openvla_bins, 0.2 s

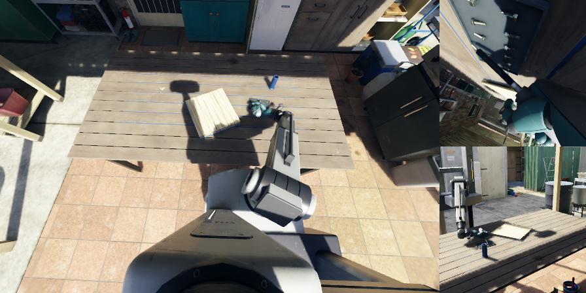R 216 -286 960, -72 -62 -31, -57 27 78, 0, tips 36 63 103, 19 32 74, 5 29 74, -8 26 69, -20 27 71. Base. Camera 884, 0 -36 -93

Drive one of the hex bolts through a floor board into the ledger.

123 134 122 128 128 128 0 128 128 128 128 128 128 128 128 128 128 128 128 128 128 128 128 128 128
